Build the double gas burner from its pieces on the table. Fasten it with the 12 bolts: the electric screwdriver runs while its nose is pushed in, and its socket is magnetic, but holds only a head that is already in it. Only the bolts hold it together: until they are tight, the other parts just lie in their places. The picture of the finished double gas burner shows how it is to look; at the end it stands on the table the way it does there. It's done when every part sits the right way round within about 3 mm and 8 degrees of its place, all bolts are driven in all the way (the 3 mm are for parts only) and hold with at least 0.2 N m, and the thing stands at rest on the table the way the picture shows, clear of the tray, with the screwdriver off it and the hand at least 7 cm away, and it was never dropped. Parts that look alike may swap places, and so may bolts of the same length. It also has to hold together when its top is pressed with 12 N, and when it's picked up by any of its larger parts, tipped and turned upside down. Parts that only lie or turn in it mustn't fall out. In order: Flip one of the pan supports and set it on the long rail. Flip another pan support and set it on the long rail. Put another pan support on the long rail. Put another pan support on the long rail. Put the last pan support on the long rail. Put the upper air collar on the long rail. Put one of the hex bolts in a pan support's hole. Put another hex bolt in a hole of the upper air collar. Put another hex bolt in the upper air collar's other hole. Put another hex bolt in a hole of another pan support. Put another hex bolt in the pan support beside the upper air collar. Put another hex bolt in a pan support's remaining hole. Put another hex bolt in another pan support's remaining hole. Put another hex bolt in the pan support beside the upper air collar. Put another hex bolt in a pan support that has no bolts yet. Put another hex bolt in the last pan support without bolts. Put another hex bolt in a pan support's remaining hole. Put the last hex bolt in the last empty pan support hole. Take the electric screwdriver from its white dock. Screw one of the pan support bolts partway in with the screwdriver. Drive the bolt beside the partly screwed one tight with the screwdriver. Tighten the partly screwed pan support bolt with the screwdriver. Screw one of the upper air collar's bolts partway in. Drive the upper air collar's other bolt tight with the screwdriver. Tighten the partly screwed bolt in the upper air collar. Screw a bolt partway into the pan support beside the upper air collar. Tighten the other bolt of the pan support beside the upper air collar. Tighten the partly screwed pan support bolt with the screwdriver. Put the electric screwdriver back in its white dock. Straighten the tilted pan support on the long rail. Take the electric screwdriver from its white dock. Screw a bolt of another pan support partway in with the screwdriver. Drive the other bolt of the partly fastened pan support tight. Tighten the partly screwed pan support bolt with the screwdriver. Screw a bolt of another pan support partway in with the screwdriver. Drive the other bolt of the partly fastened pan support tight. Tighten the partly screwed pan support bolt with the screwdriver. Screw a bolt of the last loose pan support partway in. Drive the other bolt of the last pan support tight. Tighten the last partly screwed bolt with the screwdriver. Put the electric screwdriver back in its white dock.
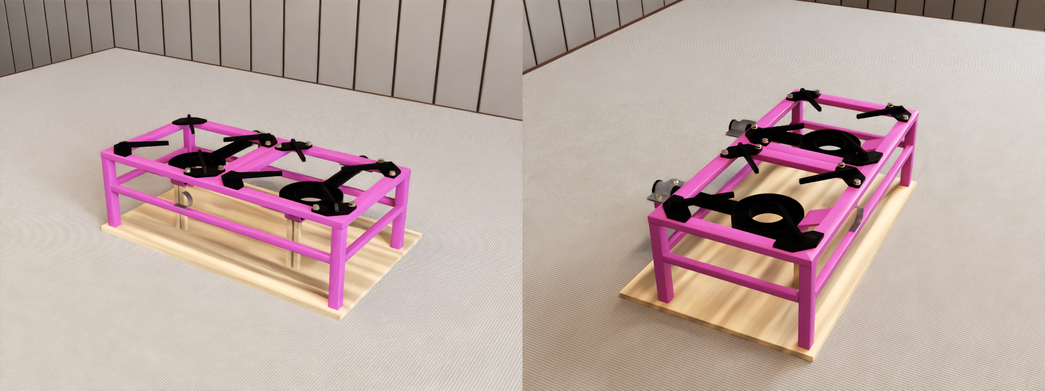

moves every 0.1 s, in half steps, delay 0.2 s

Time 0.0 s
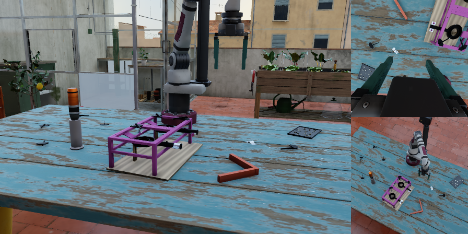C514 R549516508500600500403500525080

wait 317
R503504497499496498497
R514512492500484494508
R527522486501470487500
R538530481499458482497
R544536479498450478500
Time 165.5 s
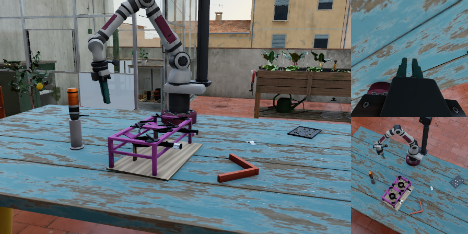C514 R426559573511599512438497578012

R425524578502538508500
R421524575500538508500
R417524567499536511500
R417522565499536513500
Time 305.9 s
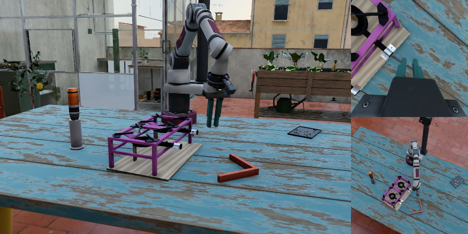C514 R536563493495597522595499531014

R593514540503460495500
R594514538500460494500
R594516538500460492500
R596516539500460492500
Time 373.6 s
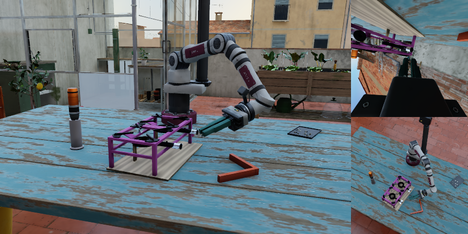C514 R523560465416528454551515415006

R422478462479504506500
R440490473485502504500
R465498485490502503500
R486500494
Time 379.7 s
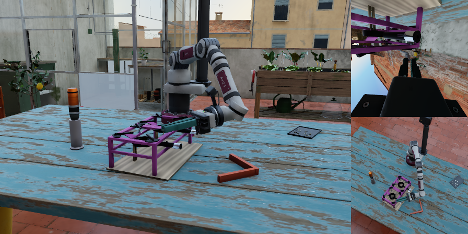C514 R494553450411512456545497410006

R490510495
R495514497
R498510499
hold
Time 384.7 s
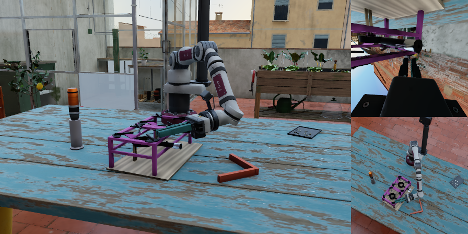C514 R490556449411512455545498411006

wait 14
R500502500
R500504500
hold
hold
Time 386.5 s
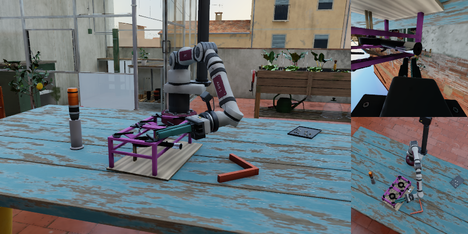C514 R490557449411512455545497411006

hold
hold
hold
R500500500500500500515
R500500500500500500504
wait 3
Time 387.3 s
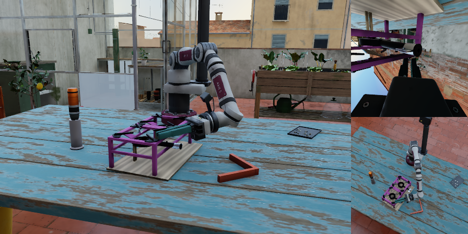C514 R490557449411512455545497411010

hold
hold
hold
hold
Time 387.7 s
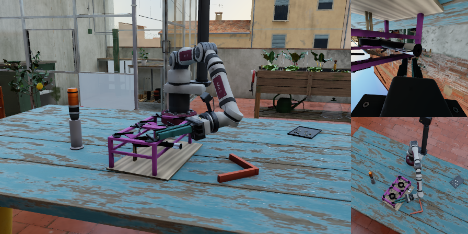C514 R490557449411512455545497411010

hold
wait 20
R502490501
R508468506499502498500
R526464518496504493504
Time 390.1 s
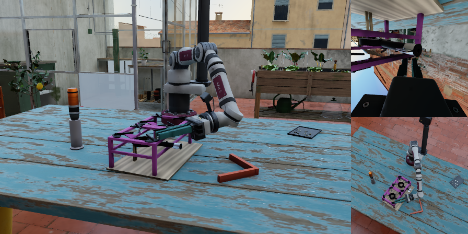C514 R491557449411512455545498411010

R555484532492508488500
R575508545493514483500
R584522553492516479500
R585526557492516479500
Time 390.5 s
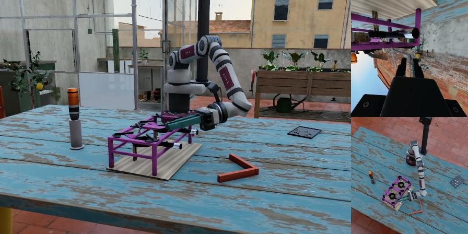C514 R499552454411516458541491409014

R582524555492516479500
R581522556494514479500
R583520557493514477500
R585516557493516475500
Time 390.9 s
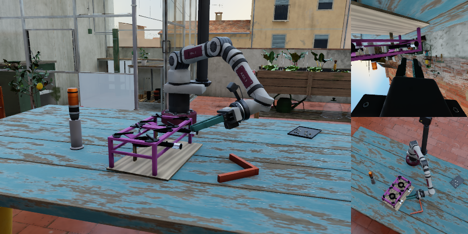C514 R518557466410528467528480406014

R586512554492516473500
R586508554492514471500
R588506552494512471500
R590506551496510470500
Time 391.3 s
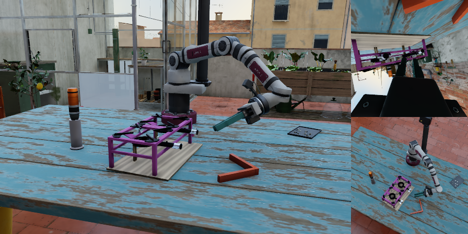C514 R536560478414543474514470406014

R592508551496510470500
R593512548496508472500
R590516547498508471500
R589514547498508471500
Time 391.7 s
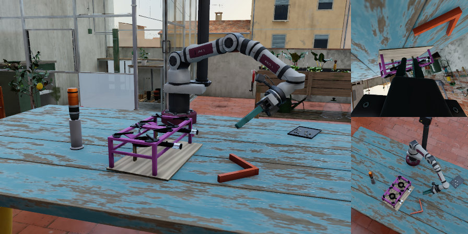C514 R556562489423559477501465407014

R588512554498506471500
R589516558500506471500
R591520557502506470500
R589522556502506472500
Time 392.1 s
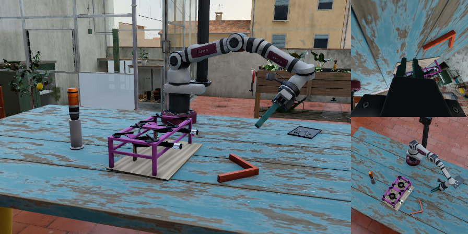C514 R576564500435573479489464407014

R588524552504504472500
R588524552504504472500
R588522554504502472500
R590520553504500472500
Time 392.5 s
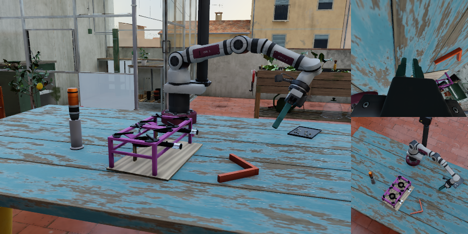C514 R592568511449584482480468407014

R593518555504498472500
R591516555504496470500
R590514553504494470500
R588510552502492470500
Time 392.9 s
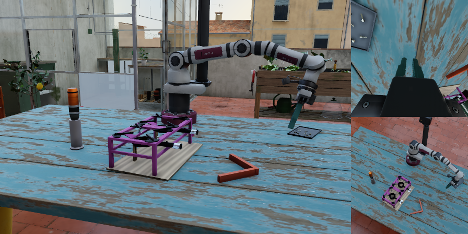C514 R614573524468594484474476407014

R586510552502492470500
R578512546503494474500
R560516535503496480500
R537512521501496487500
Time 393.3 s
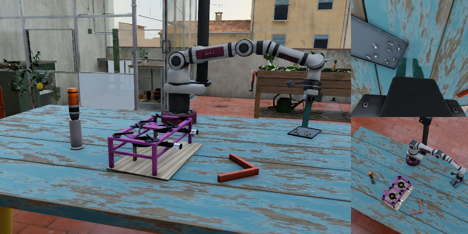C514 R632575535489598484474482405014

R517506510
R507502502
R504502499501500498500
hold
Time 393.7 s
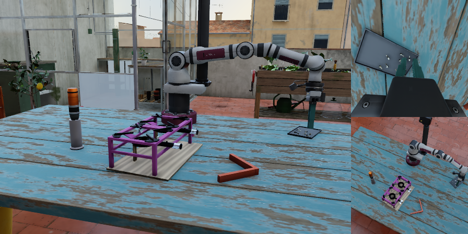C514 R639577539496599485475484404014

hold
hold
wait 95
R496502499
R487510498
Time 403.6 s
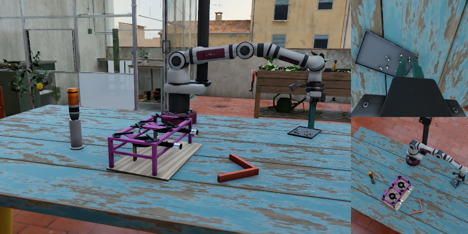C514 R639577539497599485475485404014

R481514499
R483514499
R489514499
R492514500
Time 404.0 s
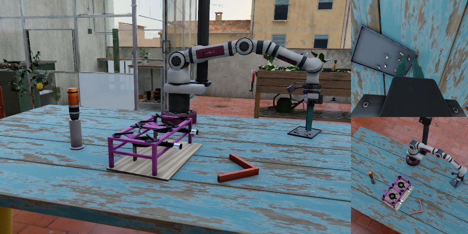C514 R636580539497599485475485404014

R492516500
R496516499
R498514501
R500508500
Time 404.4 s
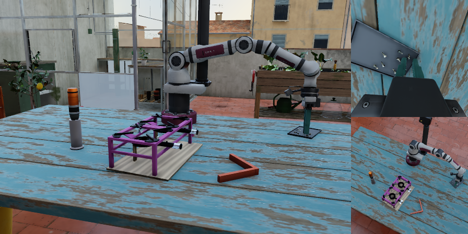C514 R634583539497599485475485404014

hold
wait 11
R500498500
R501498502
hold
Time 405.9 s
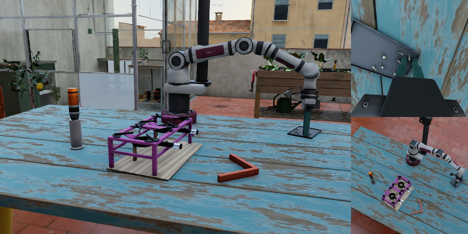C514 R634584539497599485475485404014

hold
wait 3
R500502500
R500506500500500500486
hold
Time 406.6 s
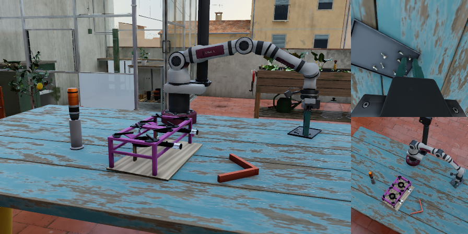C514 R634584539497599485475485404014

hold
hold
hold
hold
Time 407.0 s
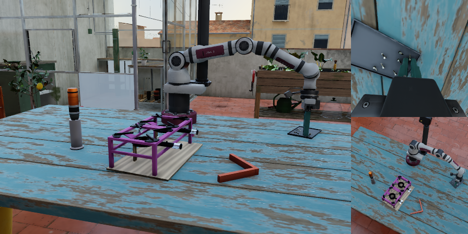C514 R635585539497599485475485404006

R500504500
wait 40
R496494499
R491472498501500504500
R474458489498500509500
R441460469497498520500
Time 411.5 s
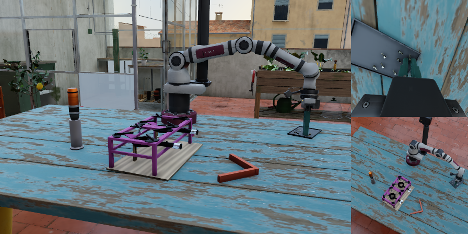C514 R634583539496599485475485404006

R417470457496496528500
R407480458494496531500
R401484460495496533500
R395482461495496535500
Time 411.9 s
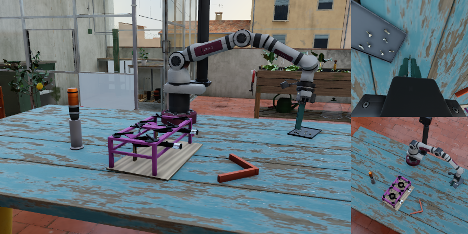C514 R621576532483597483480480404006

R393480462495494535500
R399482460497492534500
R401482460497492534500
R402480462497494532500
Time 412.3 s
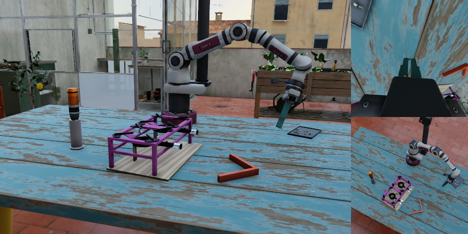C514 R599572524462590479489473404006

R402478462497494532500
R404480457497492534500
R406482454499492534500
R402480455499494534500
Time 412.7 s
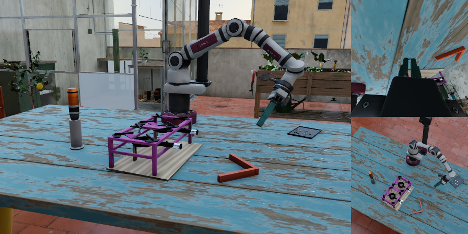C514 R578568515444579475501471404006

R401476458499492532500
R401476460501492533500
R404476461502492535500
R403478459502492535500
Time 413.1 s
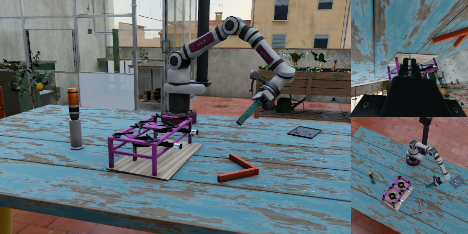C514 R556563506429565472513473405006

R403478459503490532500
R404472461504490530500
R405468461504492530500
R405472461504494530500
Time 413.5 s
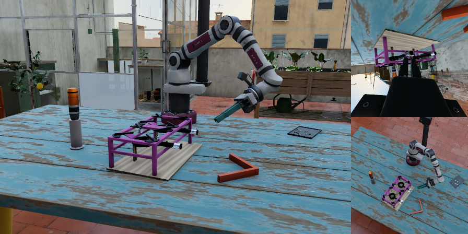C514 R535558497418547469525480405006

R405478461506494527500
R408482462507494525500
R420490469506494521500
R441502477504496515500
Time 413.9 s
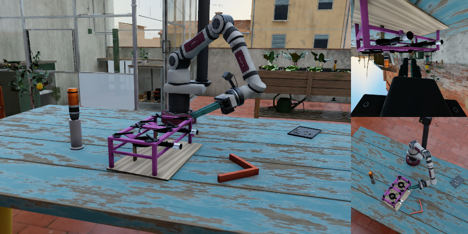C514 R514553489411531467532490406006

R465506485503496510500
R484504494502498506500
hold
hold
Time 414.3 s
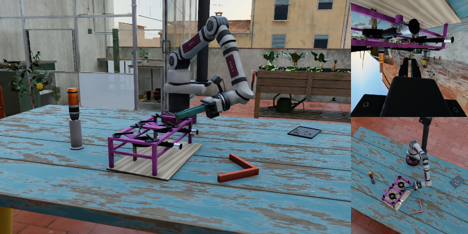C514 R503553485409524465535496406006

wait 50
R493500496
R480498489
R476500488
R481502491
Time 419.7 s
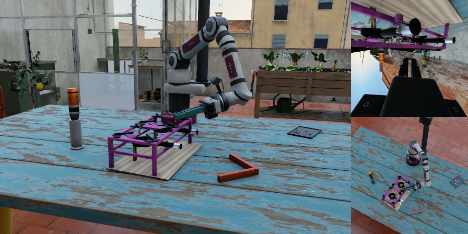C514 R501553484409523465535497406006

R483504492
R486506494
R491510496
R496514499
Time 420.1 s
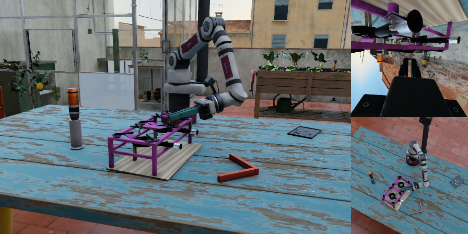C514 R497553482409523465535497406006

R500512500
hold
R500500500
hold
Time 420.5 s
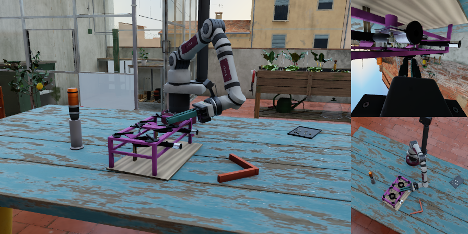C514 R496556482409523465535497406006

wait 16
R500502500
R499506498
R499506498
hold
